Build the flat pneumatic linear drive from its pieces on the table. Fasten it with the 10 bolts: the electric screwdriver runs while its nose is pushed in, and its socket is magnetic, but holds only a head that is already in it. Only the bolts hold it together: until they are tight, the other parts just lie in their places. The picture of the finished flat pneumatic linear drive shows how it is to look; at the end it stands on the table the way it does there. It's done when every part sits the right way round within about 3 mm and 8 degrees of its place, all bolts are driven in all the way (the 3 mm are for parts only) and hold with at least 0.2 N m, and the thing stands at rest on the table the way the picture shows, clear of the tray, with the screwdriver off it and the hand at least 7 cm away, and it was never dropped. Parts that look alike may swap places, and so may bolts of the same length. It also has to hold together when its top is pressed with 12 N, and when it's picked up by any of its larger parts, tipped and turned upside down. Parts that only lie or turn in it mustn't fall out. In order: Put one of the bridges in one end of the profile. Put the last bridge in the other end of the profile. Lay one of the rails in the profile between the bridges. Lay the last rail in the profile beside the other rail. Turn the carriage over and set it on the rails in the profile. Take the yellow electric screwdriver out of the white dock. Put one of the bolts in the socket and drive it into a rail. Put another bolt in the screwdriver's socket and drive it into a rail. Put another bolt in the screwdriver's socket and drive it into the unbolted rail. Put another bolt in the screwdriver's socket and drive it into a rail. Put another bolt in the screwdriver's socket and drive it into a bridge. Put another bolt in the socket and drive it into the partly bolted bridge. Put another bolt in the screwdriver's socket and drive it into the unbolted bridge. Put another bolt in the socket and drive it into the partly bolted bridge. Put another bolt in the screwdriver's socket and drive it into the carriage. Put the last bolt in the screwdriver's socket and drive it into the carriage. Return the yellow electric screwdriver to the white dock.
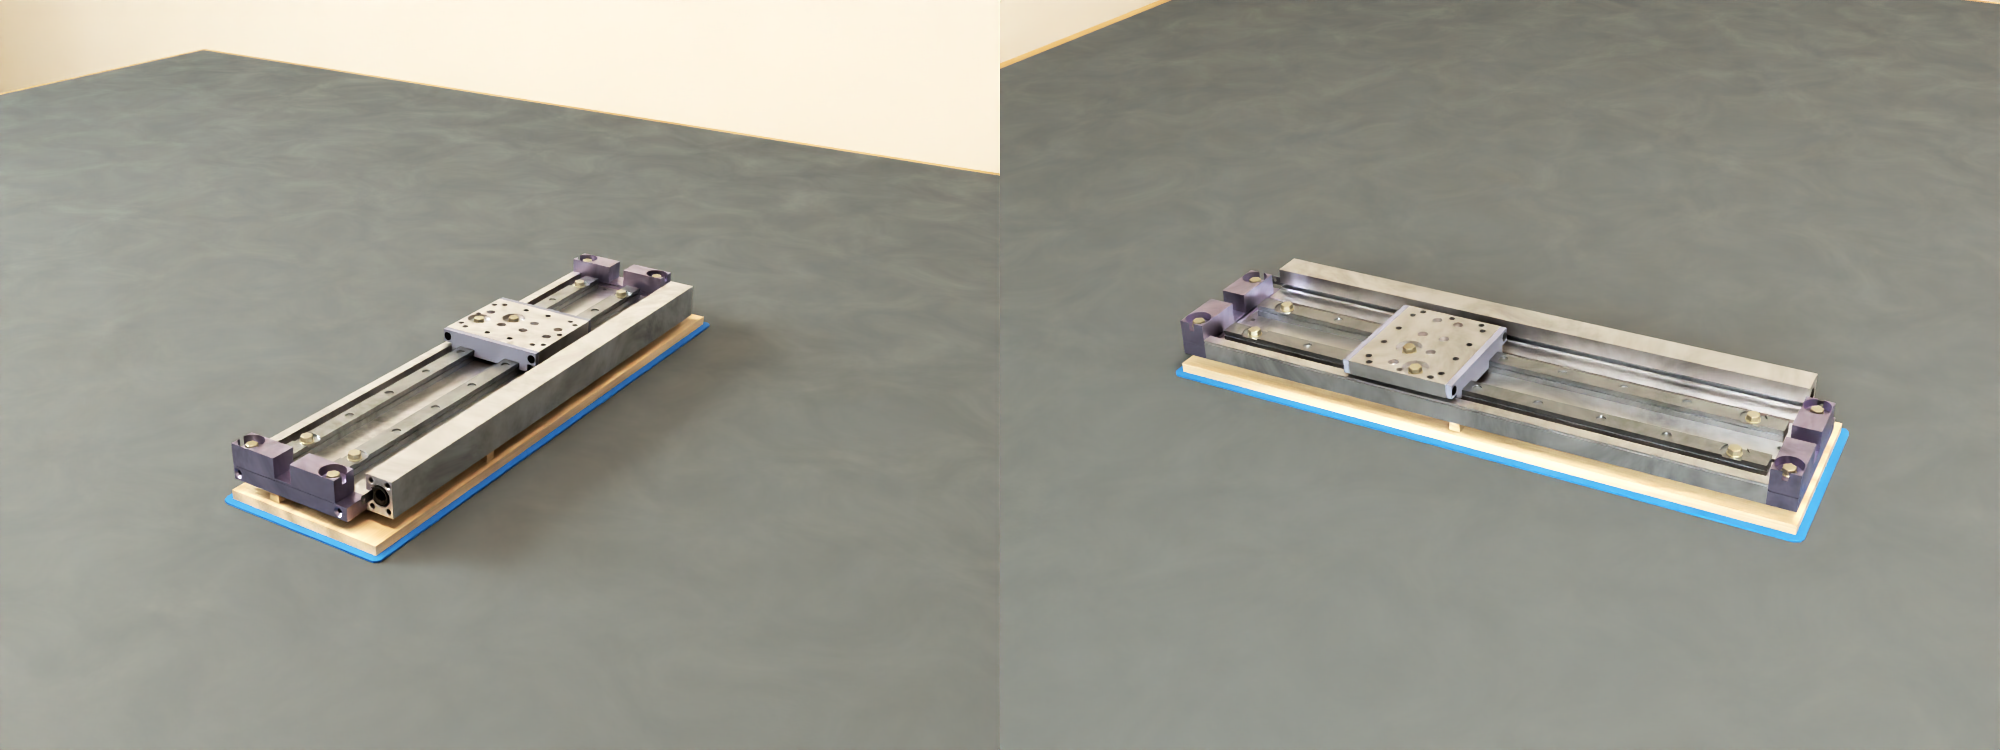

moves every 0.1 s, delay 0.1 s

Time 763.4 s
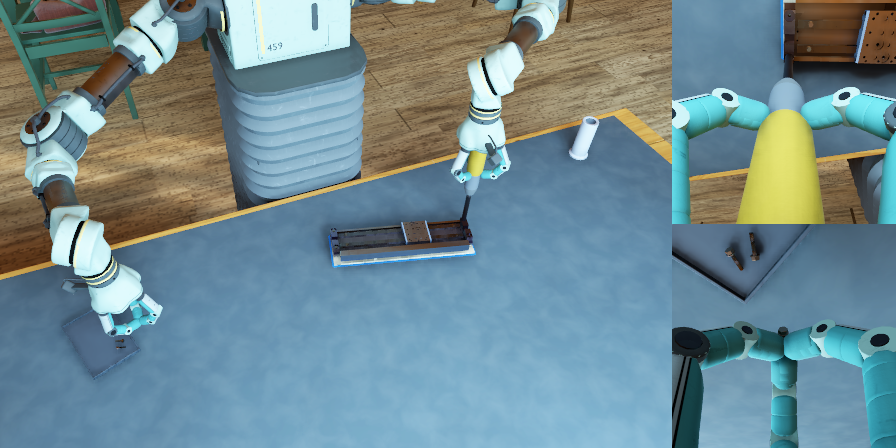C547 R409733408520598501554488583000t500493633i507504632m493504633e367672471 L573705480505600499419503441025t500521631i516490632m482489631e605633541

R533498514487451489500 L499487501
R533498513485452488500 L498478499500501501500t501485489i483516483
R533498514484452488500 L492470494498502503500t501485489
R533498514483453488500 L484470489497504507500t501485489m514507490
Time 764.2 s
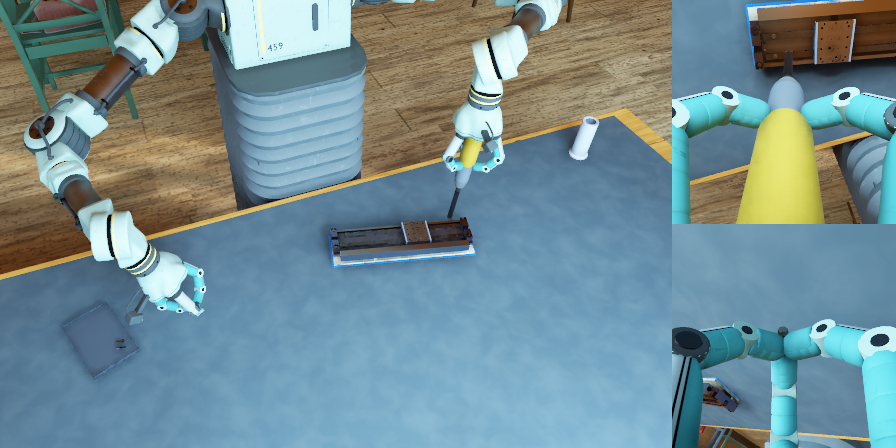C547 R434732417544590504441526576000t500493633i507504632m493504633e367675473 L564694473492600495415490448025t500521632i517491633m483489631e603630538

R534500513475456487500 L453501465492512520500t501485489i481515482
R534499515473457487500 L455502465492512520500t501485489
R534498515472458487500 L456503466492512520500t501485489i481514482
R534497514471459487500 L456504465492512520500t501485489
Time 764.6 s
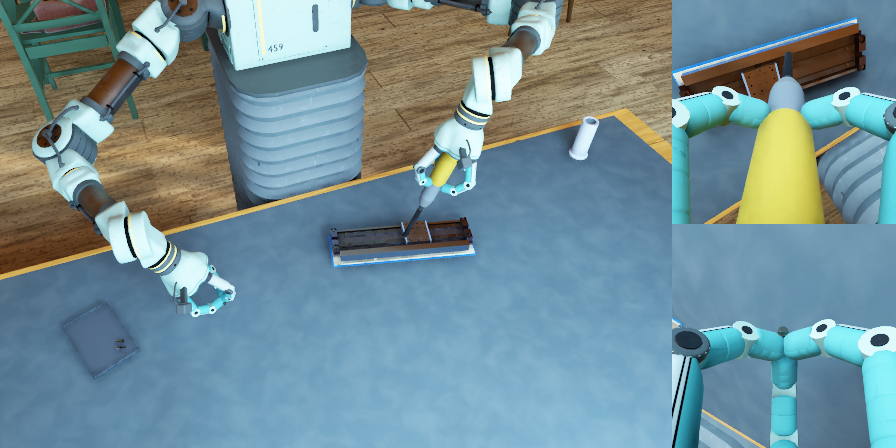C547 R447733422556583505419553523000t500493633i507504632m493504633e369679473 L546695460467594489414465463025t500521632i517491633m483489631e599638529

R534498514470460486500 L454505465492512520500t501485489m513508490
R533498513468461486500 L454505464492512520500t501485489
R533499514467463486500 L453507467492511518500t501485489
R533500514466464486500 L454511472493509516500t501485489
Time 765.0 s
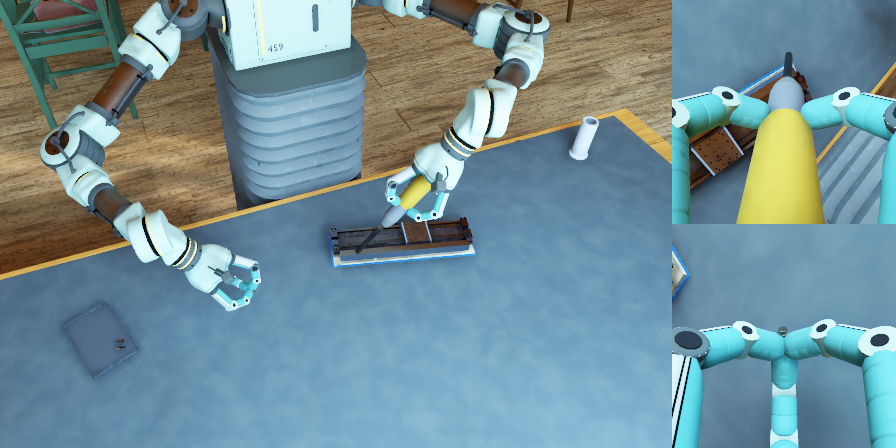C547 R460732426566575506433563461000t500493633i507504632m493504633e372683473 L529696447443581488421442480025t500521632i517491633m483489631e591649519

R529503513469468487500 L457516479495507512500t501485489
R524506510474474489500 L462520486497504508500t501485489
R516508507481482493500 L471519493498502504500t501485489
R511508505488489496500 L480515498t501485489i481514482m513509491
